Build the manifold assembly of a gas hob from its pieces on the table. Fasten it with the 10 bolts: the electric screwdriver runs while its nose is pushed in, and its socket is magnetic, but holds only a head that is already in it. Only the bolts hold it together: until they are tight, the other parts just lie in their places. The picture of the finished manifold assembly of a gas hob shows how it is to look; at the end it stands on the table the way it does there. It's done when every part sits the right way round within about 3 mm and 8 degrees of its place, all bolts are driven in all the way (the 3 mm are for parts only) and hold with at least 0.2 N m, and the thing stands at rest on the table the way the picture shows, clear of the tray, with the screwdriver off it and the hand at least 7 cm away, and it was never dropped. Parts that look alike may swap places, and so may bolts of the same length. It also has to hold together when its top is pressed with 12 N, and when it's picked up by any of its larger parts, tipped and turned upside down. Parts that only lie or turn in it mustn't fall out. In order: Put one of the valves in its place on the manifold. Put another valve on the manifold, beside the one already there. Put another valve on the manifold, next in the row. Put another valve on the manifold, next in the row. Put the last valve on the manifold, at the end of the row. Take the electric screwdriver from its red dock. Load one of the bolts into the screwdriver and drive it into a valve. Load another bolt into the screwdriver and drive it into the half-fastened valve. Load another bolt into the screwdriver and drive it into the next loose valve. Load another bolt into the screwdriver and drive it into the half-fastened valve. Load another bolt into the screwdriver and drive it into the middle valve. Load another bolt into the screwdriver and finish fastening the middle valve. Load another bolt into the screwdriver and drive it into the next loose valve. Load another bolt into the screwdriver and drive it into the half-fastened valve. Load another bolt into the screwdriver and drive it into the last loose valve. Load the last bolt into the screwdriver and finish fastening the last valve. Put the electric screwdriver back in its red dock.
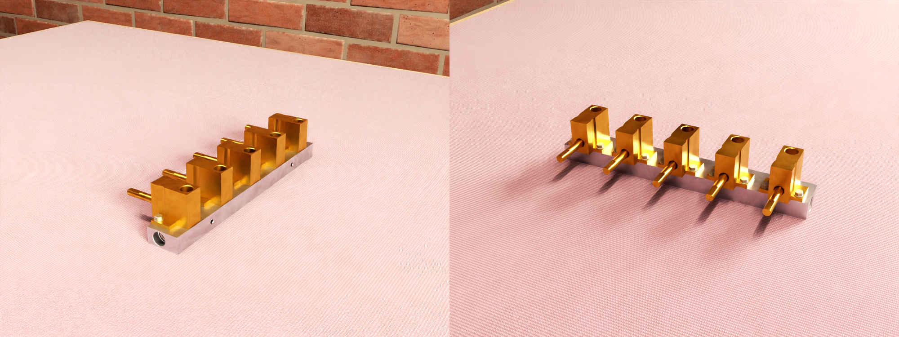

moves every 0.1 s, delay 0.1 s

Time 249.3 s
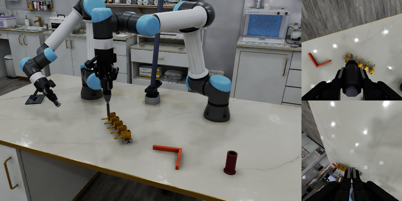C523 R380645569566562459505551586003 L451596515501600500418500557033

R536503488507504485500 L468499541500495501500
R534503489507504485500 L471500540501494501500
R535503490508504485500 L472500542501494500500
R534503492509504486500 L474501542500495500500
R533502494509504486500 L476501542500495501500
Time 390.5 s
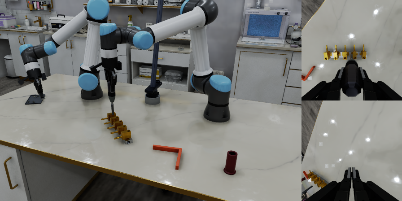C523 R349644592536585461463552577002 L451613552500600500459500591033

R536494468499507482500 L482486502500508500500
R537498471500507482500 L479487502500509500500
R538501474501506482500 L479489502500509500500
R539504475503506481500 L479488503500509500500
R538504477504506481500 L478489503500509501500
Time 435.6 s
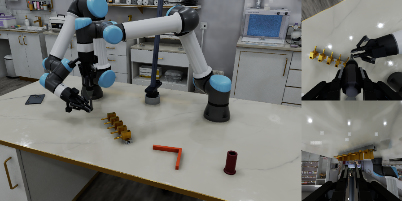C523 R421647561584544468536500593017 L424610559500600500427500569033

R497499501
R493497503
R486496504501501501500 L500498500
R478496505501502502504 L500497500
R468497508502503505500 L500495500
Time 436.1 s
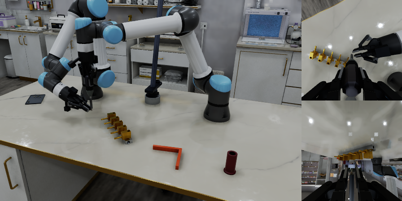C523 R416646562583545467537500593017 L424609559500600500427500569033

R460500510503504507500 L500493499500501500500
R455503512504505509500 L503492497
R452505515505506510500 L507494494500502500500
R452506516505507511500 L512496491500504500500
R452507517506507511500 L516498487500505500500
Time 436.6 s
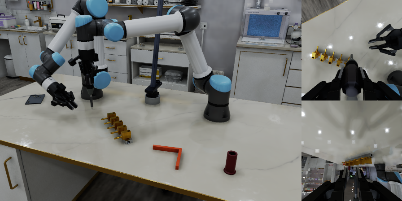C523 R393647569572558462546500589021 L426607558500600500429500571033

R454507520507508511504 L519500486500505500500
R456507522508508510500 L521502487500506499500
R456506523508509510500 L522502487500506499500
R456506525508509510500 L522503486500506500500
R457506528509509510500 L522504487500506500500
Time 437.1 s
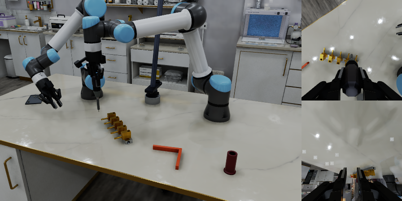C523 R368650581554574461560499580025 L437608550500600500438500578033

R458506530509509510500 L523505487500506500500
R461504532509509510500 L523505488499507500500
R462502535510510509505 L524506489499507499500
R462500537510510509500 L525506490500506499500
R461499539510511509500 L526506490500506500500
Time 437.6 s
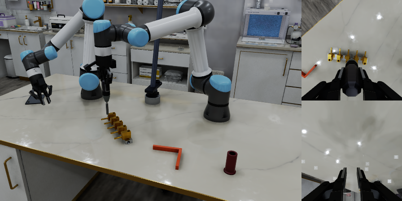C523 R347652598534587466573498568030 L450611543500600500448500585033

R463498541511511508500 L522505492500506500500
R468499543511511507500 L518506495500504499500
R472498543511511507500 L512509498500503499500
R474497543511511507500 L507510499
R474496544511511507500 L503511500
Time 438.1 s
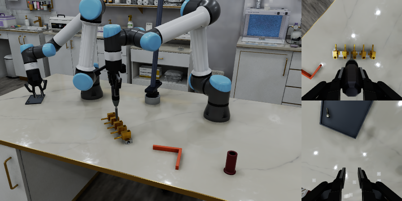C523 R329651621516596477586498551030 L459616540500600501455500589033

R476495545512512507505 L501511500
R480494546512512506500 L500510499
R483495547511512506500 L499507499
R489502539509510505497 L499506500
R494509530508508503500 L500506501
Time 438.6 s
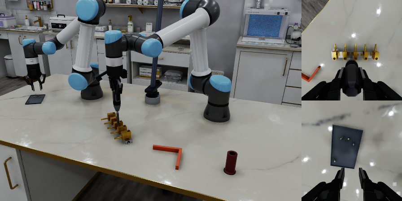C523 R318649646502600493595500531035 L460621540500600500455500589033

R496516519505505502500 L500506501
R497519510503503501500 L500504500
R499517504 L500503500
R500512501 L501501499
R500507501 L501500500
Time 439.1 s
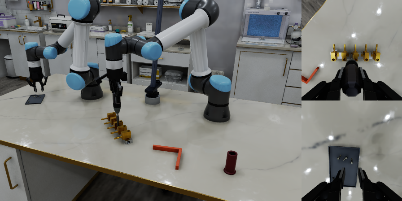C523 R317657653500600499597500524032 L460624540500600500455500589033

hold
hold
hold
hold
hold
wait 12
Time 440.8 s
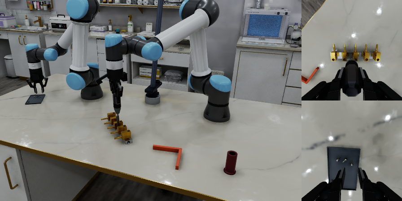C523 R317658653500600500597500524032 L460625540500600500455500589033

hold
hold
hold
hold
hold
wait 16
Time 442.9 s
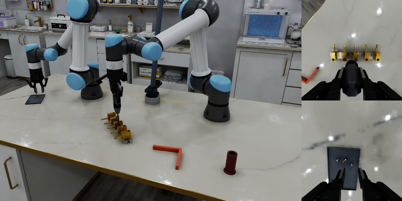C523 R317658653500600500597500524032 L460625540500600500455500589033

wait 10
R500500500500500500497
R500502499 L499500500
R500504499500499500492 L498501500
R500507500 L498502501
R500508501501499501493 L498502500
R500508500 L498502500
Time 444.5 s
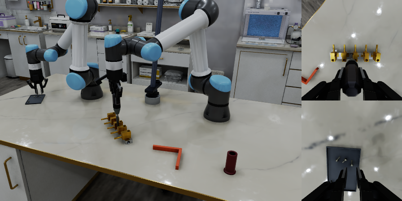C523 R317661653500600500597500525016 L459626540500600500455500589033

R499507499500499501496 L499502500
R499507500 L500501500
R500506500500499500500 L500502500
hold
hold
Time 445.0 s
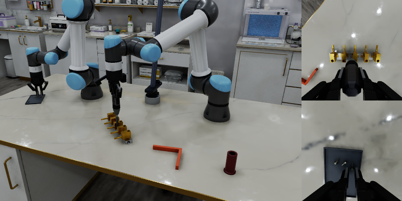C523 R317664653499600500596501527013 L459626540500600500455500589033

R500500500
hold
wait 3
L501502501
L502502502
L502502502
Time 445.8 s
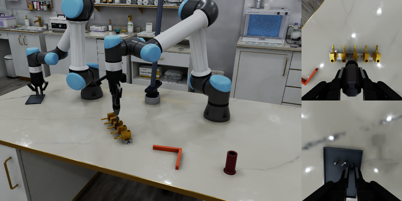C523 R317664653499600500596501527013 L459626541500600500455500589033

hold
hold
hold
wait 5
L500500500
R500501500 L500501500
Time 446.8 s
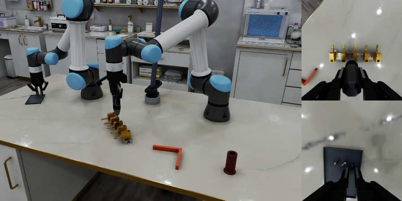C523 R317664653499600500596501527013 L459627541500600500455500589033

R500503500 L500503501
R500503500 L500504501
R500503500 L500504501
R500503501 L500504501
hold
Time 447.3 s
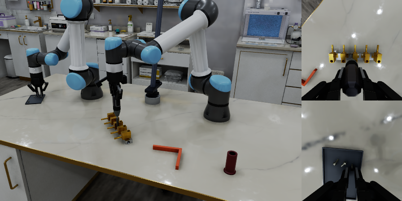C523 R317666653499600500596501527013 L459629541500600499455501589033

R500502501 L500503500
R500502500 L500504501
R501502500
hold
hold
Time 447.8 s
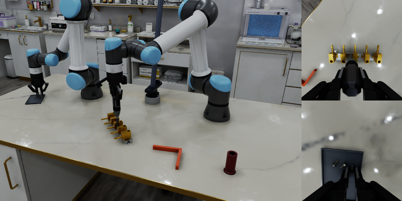C523 R317666653499600500596501527013 L459629541500600499455501589033

R501501499500500500487
hold
hold
hold
L500503500
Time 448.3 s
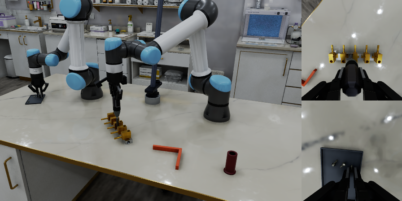C523 R317666653499600500596501527008 L459629541500600499455501589033

hold
L501504501
hold
hold
hold
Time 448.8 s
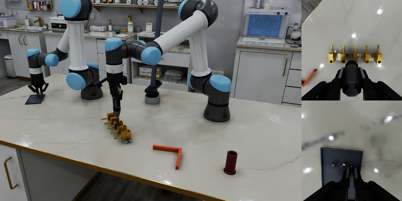C523 R317666653499600500596501527008 L459629541500600499455501589033

L500504500
R500500498
R500500496
R499500494 L500503501
R499500493 L500504501
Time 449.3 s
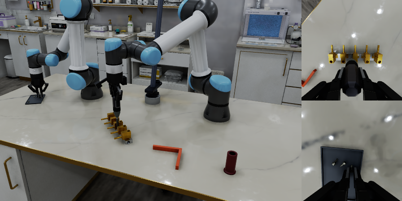C523 R317666652499600500596501527008 L459630541500600500455500589033

R499500492
R500500492 L501504501
R500501493
R500501494 L500504501
R500500495
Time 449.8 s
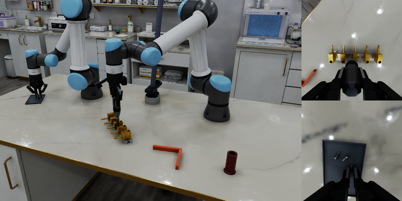C523 R317666648499600501596501527008 L459630541500600499455501589033

R499500497500500500515
R499500499500500500505
L500503501501501500500
R500501500
hold
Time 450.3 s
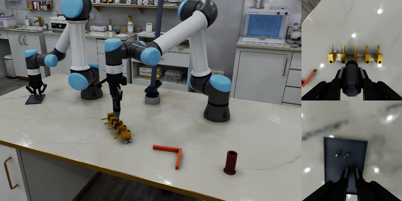C523 R316666647499600500596501527013 L459630541501600499456501590033

hold
hold
R500498500
R500496500
R500493500
R500491500
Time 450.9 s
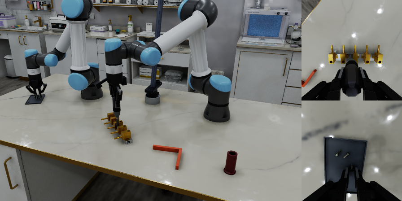C523 R317665647499600500596501527013 L459630541501600499456501590033

R499490501501500500500
R498490504503500501507
R498492506505500501500
R498494507506500501500
R498497506505500501500
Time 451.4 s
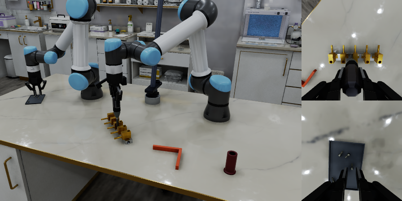C523 R316660649498600507596501527020 L459630541501600499456501590033

R499499504504500501500
R499500502
hold
hold
hold
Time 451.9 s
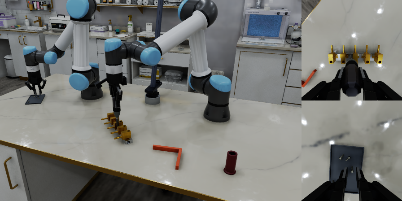C523 R315660650497599510596500527020 L459630541501600499456501590033

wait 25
R500501500 L501503500
R500502500500500500497 L501501500
R501503501 L500499500
R501503501500500500497 L500496500
R500504501 L501493500
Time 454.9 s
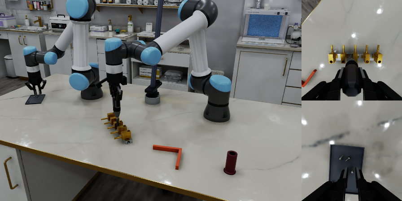C523 R315661651497599510596500527014 L459629541500600500456500590033

R500504500500500500497 L501485499
R500504500 L500478499
R500503500500500500497 L499474499
R500504500 L500474499
R500503500 L501476500
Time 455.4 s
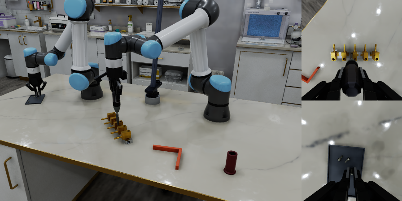C523 R315663651497599510596500527008 L459620541500600500456500590033

R500502500 L501480500
L500487500
hold
hold
hold
